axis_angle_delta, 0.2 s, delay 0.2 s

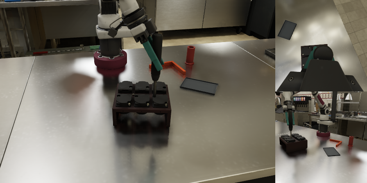R 523 93 212, 22 45 -87, 91 -41 2, 30. Camera 1201 -133 531, -84 19 -51, 22 98 1

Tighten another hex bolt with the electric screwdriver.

position: 0.0 0.0 -0.3; rotation: 0.01 -0.60 0.80 0.1; gripper: 0.1
